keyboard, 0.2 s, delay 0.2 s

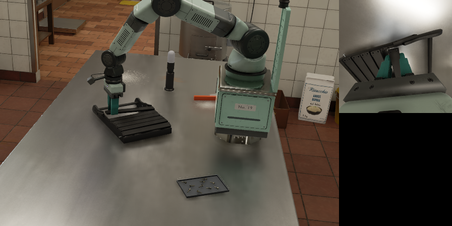R -180 816 1748, 0 100 0, -42 0 91, 25. Camera 874, 3 42 91, 100 -6 0

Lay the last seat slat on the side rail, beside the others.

> a1 f4 s1 x8
